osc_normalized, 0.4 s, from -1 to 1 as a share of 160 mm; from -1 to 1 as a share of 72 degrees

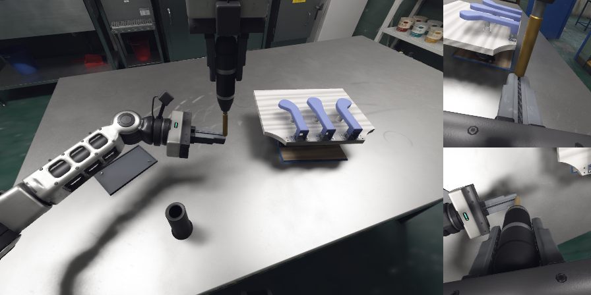R 462 -38 1041, 0 0 -100, -4 -100 0, 37. L 460 -26 875, -1 -98 -22, -100 1 1, 2. Base. Head -4 48. Camera 119 -6 1220, 67 -5 -74, -7 -100 0

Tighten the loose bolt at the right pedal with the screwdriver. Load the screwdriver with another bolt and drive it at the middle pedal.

[0.007, -0.003, 0.021, 0.000, 0.000, 0.000, 0.52, 0.000, 0.000, 0.000, 0.000, 0.000, 0.000, 1.00, 0.000, 0.000, 0.000, 0.000, 0.000]
